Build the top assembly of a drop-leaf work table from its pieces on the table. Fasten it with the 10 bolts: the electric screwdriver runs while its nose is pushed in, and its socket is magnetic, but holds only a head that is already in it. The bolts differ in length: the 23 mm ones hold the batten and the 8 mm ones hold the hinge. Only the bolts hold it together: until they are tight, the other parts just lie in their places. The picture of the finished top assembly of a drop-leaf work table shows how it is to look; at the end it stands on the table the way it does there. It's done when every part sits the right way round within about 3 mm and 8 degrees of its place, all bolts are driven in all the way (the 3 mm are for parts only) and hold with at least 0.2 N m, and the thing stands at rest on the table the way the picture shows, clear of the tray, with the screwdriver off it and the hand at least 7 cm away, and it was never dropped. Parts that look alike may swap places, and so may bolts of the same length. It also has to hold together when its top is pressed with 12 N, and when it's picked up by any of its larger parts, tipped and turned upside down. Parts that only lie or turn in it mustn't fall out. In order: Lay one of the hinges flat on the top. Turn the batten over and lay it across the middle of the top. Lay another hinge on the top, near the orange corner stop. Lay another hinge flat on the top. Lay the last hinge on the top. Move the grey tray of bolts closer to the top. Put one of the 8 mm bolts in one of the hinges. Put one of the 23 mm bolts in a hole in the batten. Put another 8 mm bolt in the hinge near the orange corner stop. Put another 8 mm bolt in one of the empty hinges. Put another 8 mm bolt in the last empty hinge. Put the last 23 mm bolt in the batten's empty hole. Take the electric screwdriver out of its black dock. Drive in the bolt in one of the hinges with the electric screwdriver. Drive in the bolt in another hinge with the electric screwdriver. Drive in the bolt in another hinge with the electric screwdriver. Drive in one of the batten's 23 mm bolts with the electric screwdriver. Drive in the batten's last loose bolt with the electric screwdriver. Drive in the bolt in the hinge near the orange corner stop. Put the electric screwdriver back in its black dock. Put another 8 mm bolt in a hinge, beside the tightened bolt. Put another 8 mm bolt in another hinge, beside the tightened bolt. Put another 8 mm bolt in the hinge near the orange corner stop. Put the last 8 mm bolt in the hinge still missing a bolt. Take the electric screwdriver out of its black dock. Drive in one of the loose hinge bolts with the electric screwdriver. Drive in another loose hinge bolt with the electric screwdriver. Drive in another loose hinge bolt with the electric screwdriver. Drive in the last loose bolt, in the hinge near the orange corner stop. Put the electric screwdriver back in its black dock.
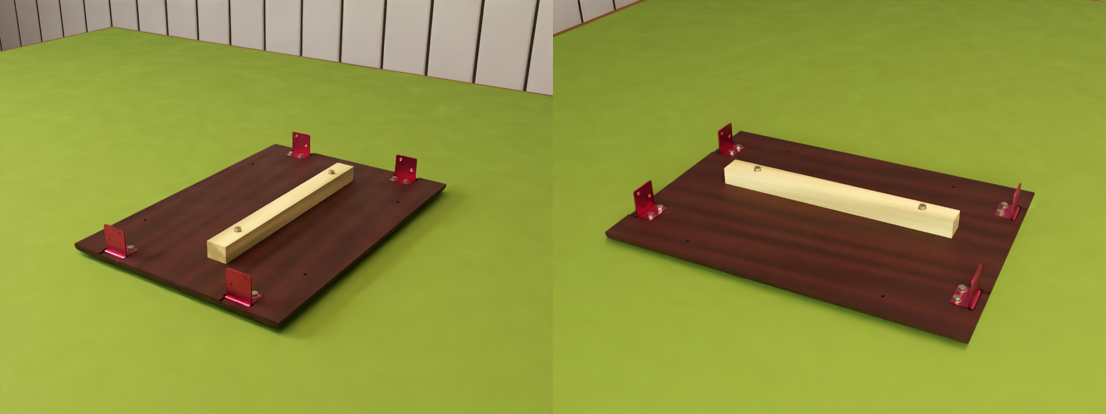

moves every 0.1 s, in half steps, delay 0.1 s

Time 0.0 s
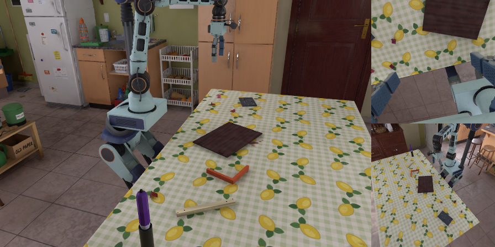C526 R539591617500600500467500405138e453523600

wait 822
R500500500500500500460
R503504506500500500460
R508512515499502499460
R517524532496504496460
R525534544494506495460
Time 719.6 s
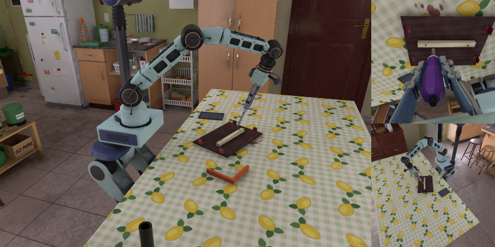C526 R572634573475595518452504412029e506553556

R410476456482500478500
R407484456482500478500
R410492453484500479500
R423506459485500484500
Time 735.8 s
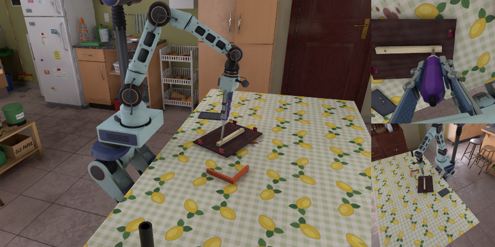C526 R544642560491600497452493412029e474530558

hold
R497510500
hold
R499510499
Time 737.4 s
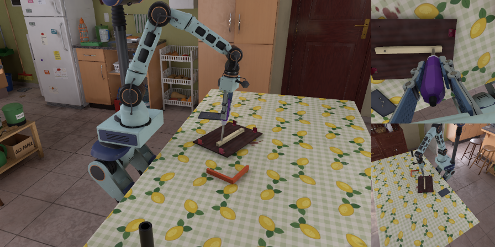C526 R544643560491600498452493412029e474530558

hold
R499510499
hold
hold
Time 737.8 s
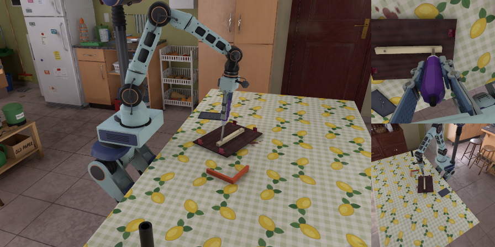C526 R544643560491600497452493412029e474530558

hold
hold
hold
hold
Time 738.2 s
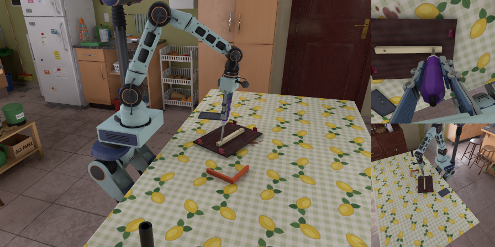C526 R544643560491600498453493412029e474530558

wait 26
R499506499
R499500499
R500498497501500501500
R505502491505500507500
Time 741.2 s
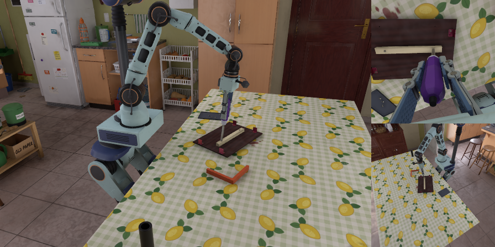C526 R544643560490600498452493412029e474530558

R514506485510500512500
R522506479514500518500
R523508478514500518500
R522508476514500518500
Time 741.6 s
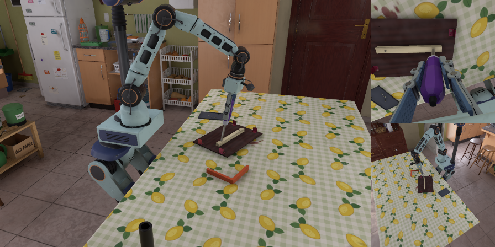C526 R547643557482598506453496412029e481534554

R522508476515500516500
R520508478515500516500
R516506482510500512500
R509498490505500507500
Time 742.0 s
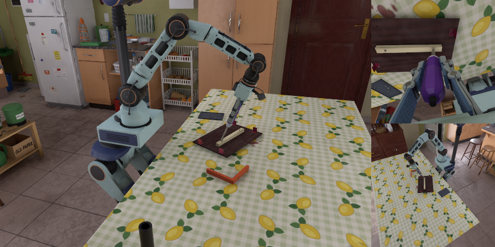C526 R552644552469593518453502412029e494543548

R505494494503500503500
hold
R503498500
hold
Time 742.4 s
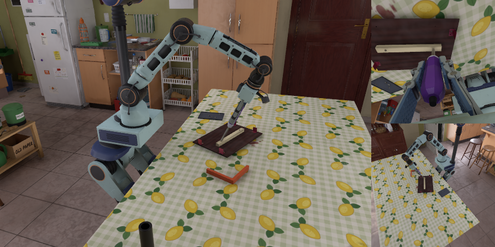C526 R553644550466591521453503412029e497546546

R500498500
hold
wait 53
R500492500
R500482500
